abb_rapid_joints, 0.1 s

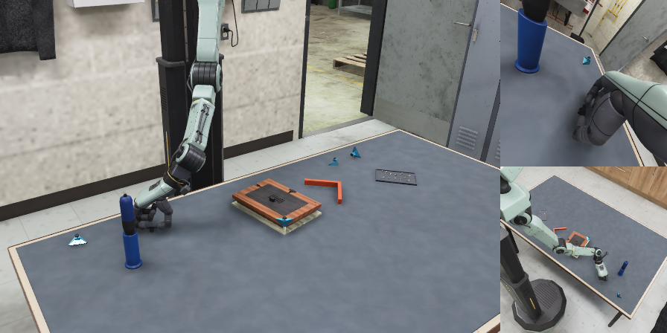R joints 39 23 46 -42 -66 99, 424 -444 6, 2 -5 -100, -51 -86 3, 18, tips 22 30 129, 23 83 130, 8 52 90, -13 49 79. Torso joints 794. Base. Camera 1615 -898 836, -74 51 -44, 56 83 1
MoveAbsJ [39.4,23.0,45.5,-42.2,-66.0,99.0], vmax, fine, tool0;
g_MoveTo 18.4;
Set_thumb [22.2,30.1,128.8];
Set_index [22.7,83.1,130.4];
Set_middle [8.1,52.1,89.7];
Set_ring [-13.5,48.7,79.3];
Set_torso [793.5];
Set_base [0.0,0.0,0.0];

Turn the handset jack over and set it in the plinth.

g_MoveTo 11.2;
Set_thumb [22.2,35.0,128.8];
Set_index [23.2,77.8,130.4];
Set_middle [8.1,52.1,89.8];
Set_ring [-13.5,48.7,79.0];
Set_base [-0.1,0.0,0.0];
